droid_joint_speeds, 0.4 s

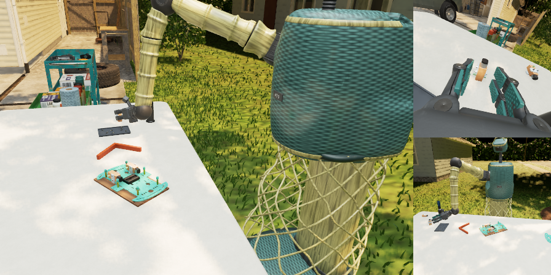R joints 117 24 -7 106 -133 -67 -10, 703 -652 53, 34 -88 -34, -93 -37 0, 46. Torso joints 629. Base. Camera 777 937 599, -29 -87 -40, -95 31 3

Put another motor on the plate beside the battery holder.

[-0.09, 0.03, -0.02, -0.13, -0.04, 0.04, 0.00, 0.59, 0.000, 0.000, 0.000, 0.000]
